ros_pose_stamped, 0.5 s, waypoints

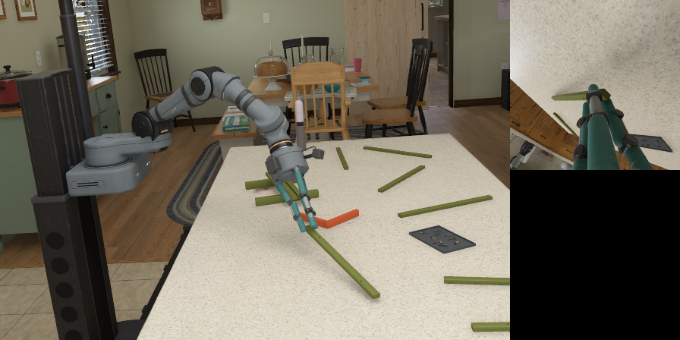R 696 -395 83, 29 -54 -79, -37 70 -61, 21. Base. Camera 720 -1813 631, -10 96 -27, 99 8 -8
pose: {position: {x: 0.6963, y: -0.3946, z: 0.0829}, orientation: {x: -0.229, y: 0.918, z: -0.314, w: 0.079}}
gripper: {position: 0.0212}
base: {forward: 0.0000, left: 0.0000, turn_left: 0.000}

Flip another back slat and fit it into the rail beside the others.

pose: {position: {x: 0.6760, y: -0.3601, z: 0.2152}, orientation: {x: -0.409, y: 0.809, z: -0.421, w: -0.027}}
gripper: {position: 0.0000}
